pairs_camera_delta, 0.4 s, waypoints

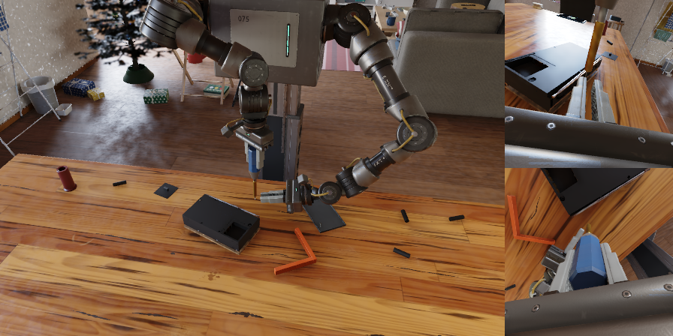R 7 -21 1071, 2 78 62, -67 -45 59, 34. L 40 96 1164, -98 8 18, 10 -62 78, 9. Base. Camera 892, -2 -78 -62

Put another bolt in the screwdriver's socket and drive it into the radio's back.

R: position x=-12 y=+36 z=-50 rotation rx=+0.0 ry=+0.0 rz=+0.1 grip=-34 | L: position x=-37 y=-17 z=+1 rotation rx=+1.2 ry=-2.5 rz=-15.5 grip=-4
